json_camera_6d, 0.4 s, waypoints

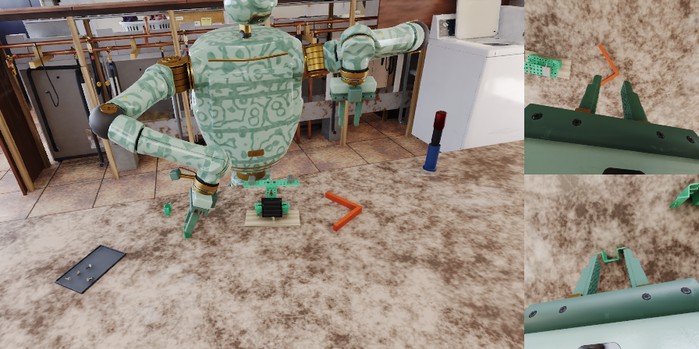R -209 142 977, -40 84 36, -21 -46 86, 37. L 244 -151 959, 5 80 60, 100 -3 -6, 31. Base. Camera 1392, -5 -87 -49
{"right": {"position": [-0.209, 0.142, 0.977], "rotation": [-0.894, -0.268, -0.358, -0.206, -0.465, 0.861], "gripper": 0.037}, "left": {"position": [0.244, -0.151, 0.959], "rotation": [0.028, -0.606, 0.795, 0.998, -0.027, -0.055], "gripper": 0.031}, "base": [0.000, 0.000, 0.000]}

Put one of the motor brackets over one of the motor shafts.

{"right": {"position": [-0.207, 0.147, 0.979], "rotation": [-0.729, -0.506, -0.461, -0.207, -0.479, 0.853], "gripper": 0.037}, "left": {"position": [0.244, -0.151, 0.959], "rotation": [0.028, -0.605, 0.796, 0.998, -0.025, -0.055], "gripper": 0.031}, "base": [0.000, 0.000, 0.000]}
